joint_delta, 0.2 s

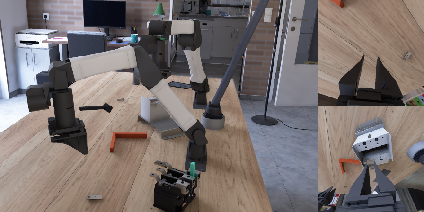R joints 62 28 60 86 81 -60, 254 42 920, -8 17 -98, -84 -54 -3, 16. L joints -26 39 61 82 91 3, 404 467 840, -5 -2 -100, -49 87 1, 35. Camera 65 1336 1302, 12 -94 -33, -99 -14 3

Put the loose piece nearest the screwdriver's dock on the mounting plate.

R529501506499493474490 L447519469500503419502
